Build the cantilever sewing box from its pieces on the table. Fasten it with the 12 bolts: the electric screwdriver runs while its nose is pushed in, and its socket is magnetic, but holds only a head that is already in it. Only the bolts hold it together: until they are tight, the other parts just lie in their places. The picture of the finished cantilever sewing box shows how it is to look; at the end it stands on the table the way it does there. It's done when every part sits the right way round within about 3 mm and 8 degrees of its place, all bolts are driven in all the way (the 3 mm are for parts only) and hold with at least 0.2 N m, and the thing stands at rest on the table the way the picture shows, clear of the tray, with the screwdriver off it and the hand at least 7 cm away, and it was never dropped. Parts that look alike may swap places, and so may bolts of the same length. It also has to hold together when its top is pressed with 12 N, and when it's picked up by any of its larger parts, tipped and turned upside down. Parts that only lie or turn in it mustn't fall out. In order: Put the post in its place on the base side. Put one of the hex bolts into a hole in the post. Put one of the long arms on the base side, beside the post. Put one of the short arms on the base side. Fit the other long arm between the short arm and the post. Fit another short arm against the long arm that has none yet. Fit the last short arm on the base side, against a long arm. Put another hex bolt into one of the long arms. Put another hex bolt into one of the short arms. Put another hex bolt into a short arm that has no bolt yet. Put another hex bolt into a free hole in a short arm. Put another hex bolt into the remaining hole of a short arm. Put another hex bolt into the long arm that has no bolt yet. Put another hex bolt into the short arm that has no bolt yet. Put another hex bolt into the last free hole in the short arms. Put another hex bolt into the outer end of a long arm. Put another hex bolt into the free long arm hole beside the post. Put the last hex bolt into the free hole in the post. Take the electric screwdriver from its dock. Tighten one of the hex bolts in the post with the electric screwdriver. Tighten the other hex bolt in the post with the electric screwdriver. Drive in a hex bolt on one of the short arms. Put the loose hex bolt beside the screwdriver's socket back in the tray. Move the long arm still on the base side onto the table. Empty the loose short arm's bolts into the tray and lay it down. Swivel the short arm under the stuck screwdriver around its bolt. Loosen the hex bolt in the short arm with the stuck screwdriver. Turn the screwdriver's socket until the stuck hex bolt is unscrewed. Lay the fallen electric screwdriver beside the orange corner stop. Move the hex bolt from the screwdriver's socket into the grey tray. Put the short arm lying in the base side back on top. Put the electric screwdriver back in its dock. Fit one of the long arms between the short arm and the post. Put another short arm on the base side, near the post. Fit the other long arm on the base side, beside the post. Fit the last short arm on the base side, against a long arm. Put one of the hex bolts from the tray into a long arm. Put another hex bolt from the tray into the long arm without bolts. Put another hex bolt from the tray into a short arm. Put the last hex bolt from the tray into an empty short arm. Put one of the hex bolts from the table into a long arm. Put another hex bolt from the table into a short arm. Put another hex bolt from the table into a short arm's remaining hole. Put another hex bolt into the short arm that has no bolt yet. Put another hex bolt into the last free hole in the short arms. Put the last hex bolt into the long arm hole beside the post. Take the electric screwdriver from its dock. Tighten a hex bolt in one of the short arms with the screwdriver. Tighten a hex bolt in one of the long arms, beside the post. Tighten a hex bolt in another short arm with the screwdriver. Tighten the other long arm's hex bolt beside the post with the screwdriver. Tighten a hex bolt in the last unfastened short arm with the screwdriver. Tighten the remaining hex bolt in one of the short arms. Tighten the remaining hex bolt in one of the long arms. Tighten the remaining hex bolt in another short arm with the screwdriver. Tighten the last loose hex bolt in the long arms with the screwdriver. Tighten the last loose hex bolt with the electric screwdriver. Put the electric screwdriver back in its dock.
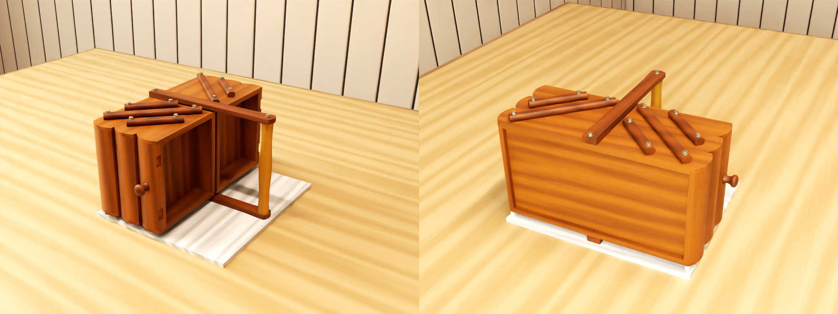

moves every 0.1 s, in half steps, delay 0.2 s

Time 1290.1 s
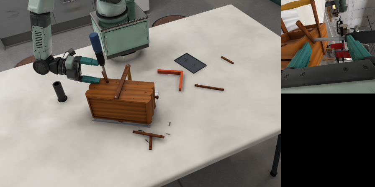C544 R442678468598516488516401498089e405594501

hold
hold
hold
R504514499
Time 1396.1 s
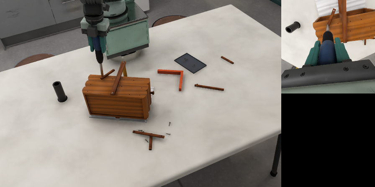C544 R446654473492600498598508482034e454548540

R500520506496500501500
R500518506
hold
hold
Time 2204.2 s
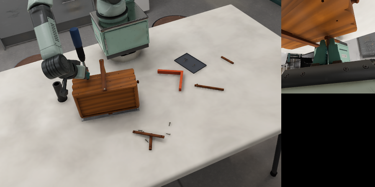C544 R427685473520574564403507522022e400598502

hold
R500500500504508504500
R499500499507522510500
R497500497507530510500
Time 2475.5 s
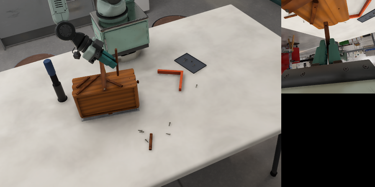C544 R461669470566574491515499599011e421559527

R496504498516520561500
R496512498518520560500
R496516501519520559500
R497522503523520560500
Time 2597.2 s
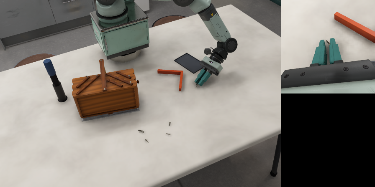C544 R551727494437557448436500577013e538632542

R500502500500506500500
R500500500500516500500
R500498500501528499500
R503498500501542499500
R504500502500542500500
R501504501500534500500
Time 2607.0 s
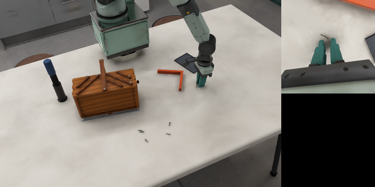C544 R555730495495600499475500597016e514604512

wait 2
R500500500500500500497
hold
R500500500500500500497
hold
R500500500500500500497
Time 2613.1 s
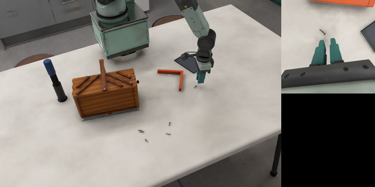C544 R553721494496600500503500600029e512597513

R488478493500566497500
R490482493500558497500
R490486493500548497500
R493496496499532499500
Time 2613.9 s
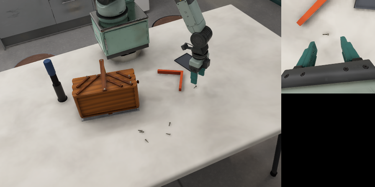C544 R550717492500600500562500579060e511591517

R500500500500500500500
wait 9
R500500500503494503500
R499502501507484510468
R496502504511470517500
R496502507515458525500
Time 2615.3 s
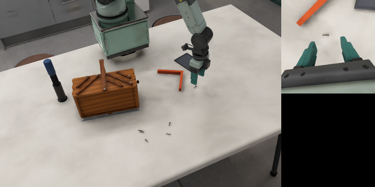C544 R550717492497600502557500582060e511593516

R496502507513452532500
R494504505512448536500
R494502503509446536500
R493502501504446537500
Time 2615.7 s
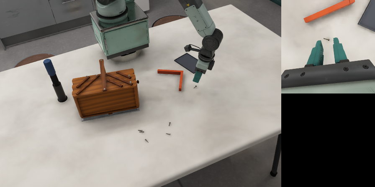C544 R549718493472596507525501597028e517602516

R494502500500448538500
R496500498497448538500
R496500496493446537500
R497500494489446535500
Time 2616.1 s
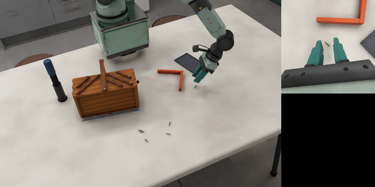C544 R548718493446584491484500599028e526612523

R500498494486446535500
R503498494485452531500
R503504497485458525500
R502510496485468519500
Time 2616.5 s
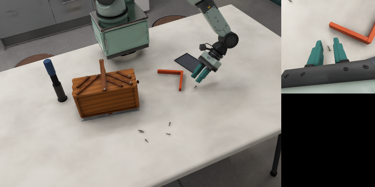C544 R548718492437567460447500585028e534618535

R502518496491480511500
R500522500
R500516500
hold
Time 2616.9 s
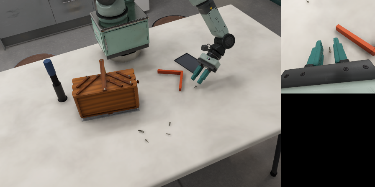C544 R548721491439558446434500575028e537623541

hold
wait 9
R500500500500500500485
R500508500
R501516501
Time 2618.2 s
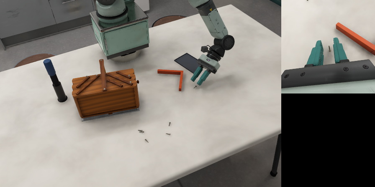C544 R548722491439558446434500575028e537624541

R501518501
R500516500
R500514500
R501510499
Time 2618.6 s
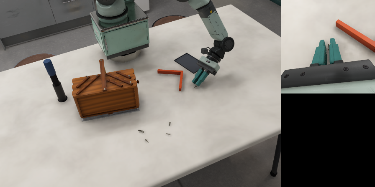C544 R548725491439558446434500575013e537627541

R500508500
R499508499
hold
R500504500500500500500
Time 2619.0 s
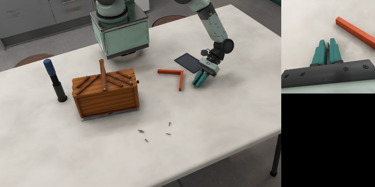C544 R548727491439558446434500575013e537629541

hold
hold
hold
R500504500500500500487
hold
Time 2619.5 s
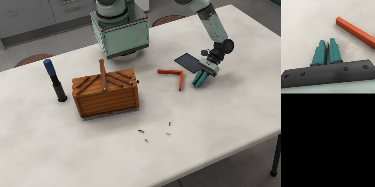C544 R548727491438557446434500575013e537629541

hold
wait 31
R499496499
R497482497
R485464495504504496500
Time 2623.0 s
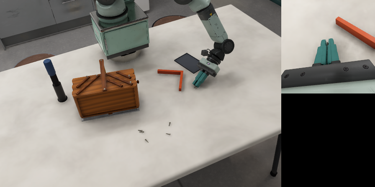C544 R548727491438557446434500575006e537629541

R459452492509510492500
R438450487512514486500
R426448482515516484500
R421446480516516482500
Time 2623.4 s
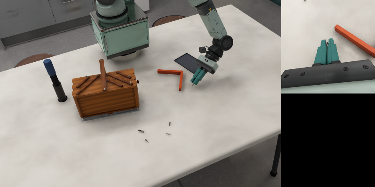C544 R542719490439562451438500578006e533614536

R420446482515516481500
R423448482515516481500
R423446479515516481500
R426446476513516482500
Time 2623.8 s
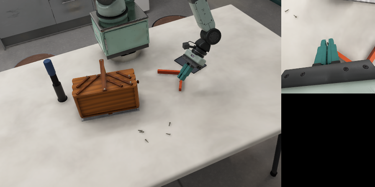C544 R525707485444576466447499585006e519591527

R426444473512516481500
R426444471513516479500
R429444468512516481500
R429444465512516481500
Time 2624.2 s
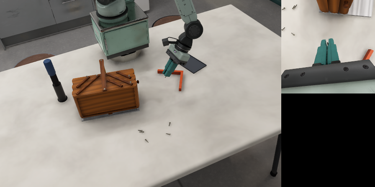C544 R508695480453586480457497590006e499575520

R429446468511516479500
R425452469511516479500
R423458471509514478500
R417464473509516478500
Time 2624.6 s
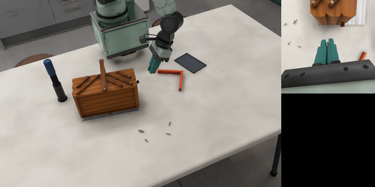C544 R493683472466594493468495595006e478565518

R414476476509516475500
R412486479509516475500
R409494484508518473500
R407498486507518472500
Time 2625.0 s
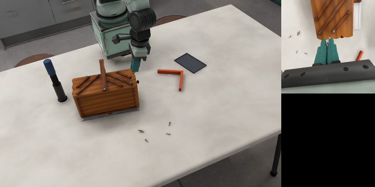C544 R474677466483599503478493597006e459561517

R407502488507518472500
R407502488505516473500
R406502484504516472500
R406504478502518470500
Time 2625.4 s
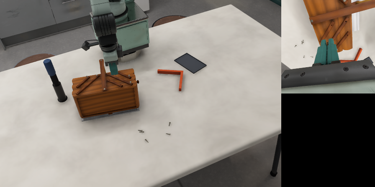C544 R454676463505599510490491599006e440562515

R409504473502518470500
R412506470502516473500
R415510470502516473500
R427512475499514476500
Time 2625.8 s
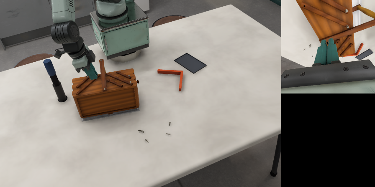C544 R436677458525596510500490599006e425566514

R441516481499510482500
R461520487499508487500
R480522494
R496518498
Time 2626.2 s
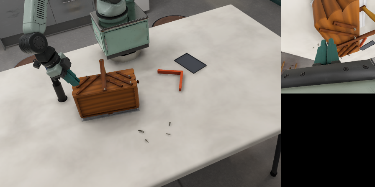C544 R419680452544590507508488599006e407579511

hold
R500502500
hold
hold
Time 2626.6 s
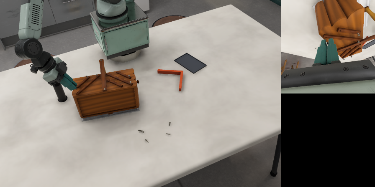C544 R418683452545589506509489599006e406580511

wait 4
R500502500
R500504500
R500508500501500499500
R500512500
R499512499500498497500
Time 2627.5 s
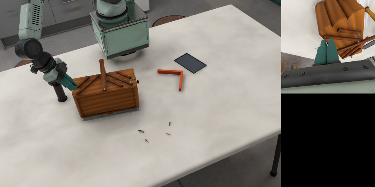C544 R418683452545589506509488599006e406581510

R499510499
R500510500
R500508500
hold
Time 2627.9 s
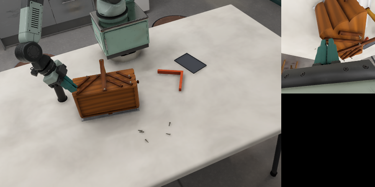C544 R417686452547588507508488599006e405583509

R500504500
R500504500
R500504500
R500504500
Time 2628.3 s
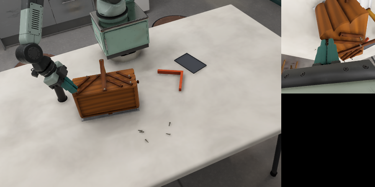C544 R418687452547588507508488599006e405583509

R500504500
R500506500
hold
R500504500
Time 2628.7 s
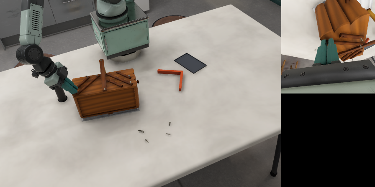C544 R418688452547588507508488599006e404584509

R500504500
R500506500
hold
R500504500
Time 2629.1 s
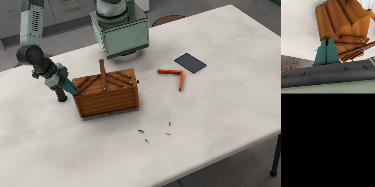C544 R417689452547588507508488599006e404585508

R500506500
R500500500
hold
hold
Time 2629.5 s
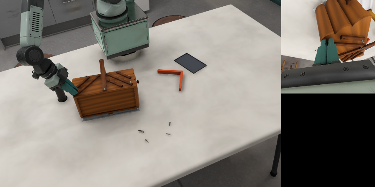C544 R417689452547588507508488599006e404585508

hold
hold
hold
hold
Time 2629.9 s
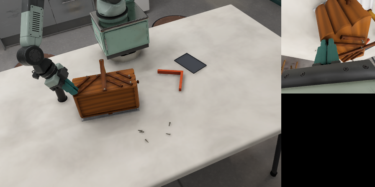C544 R417689452547588507508488599006e404585508

hold
hold
R500500500499500499500
R501502501496500498500
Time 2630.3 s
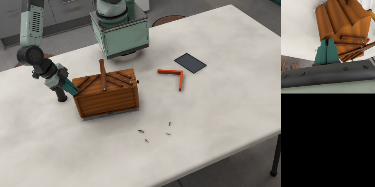C544 R417689452547588507508488599006e404585508

hold
hold
hold
hold
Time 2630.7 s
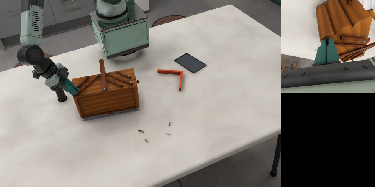C544 R418689452547588505508490599006e404584509

hold
hold
hold
hold
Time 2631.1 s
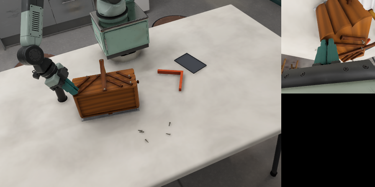C544 R418689452547588505508490599006e404584509

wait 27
R500502500500500500514
R500502500500500500507
hold
hold
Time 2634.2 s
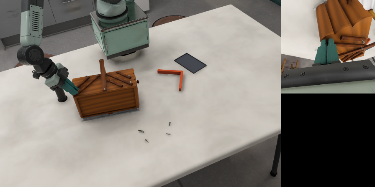C544 R418689452548588505508490599006e403584509

R500498500
R501484499
R506468497
R531458493500510506500
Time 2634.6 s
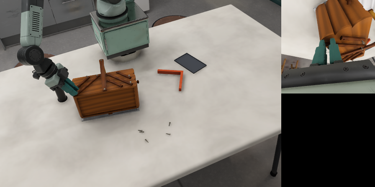C544 R418689452547588505508490599013e404584509

R564460487501520510540
R586470480501526513540
R598480479501530513540
R600492481502532514530
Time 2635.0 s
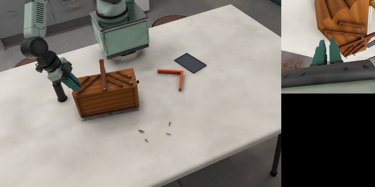C544 R427681450543590501519490598022e414574511

R597500481502530514500
R604504479502530514500
R603508481504532516500
R600520481505532514500
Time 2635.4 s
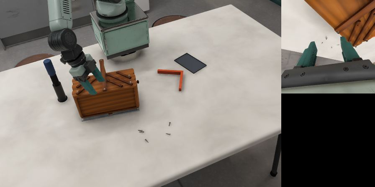C544 R449680446533594494542492591060e432569509

R593530482504530513500
R591542483505528511500
R587552485505526511500
R584558484505526511500
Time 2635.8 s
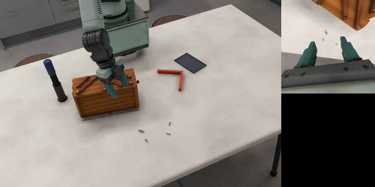C544 R471685442520597491562494578060e453571504

R584560487507526510500
R584560487507524510500
R585560489507524510500
R580558489508524509500
